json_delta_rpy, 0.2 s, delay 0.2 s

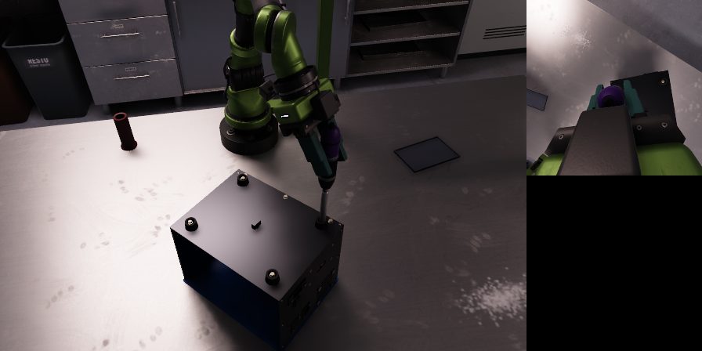R 514 95 1102, 37 33 -87, 68 -73 1, 34. Camera 1039 -63 1587, -72 7 -69, 13 99 -4

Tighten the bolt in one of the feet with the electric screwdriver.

{"arm": {"position": {"x": 1.2, "y": -1.5, "z": 0.2}, "rotation": {"roll": -0.1, "pitch": 0.4, "yaw": -4.6}, "grip": 0.00}}
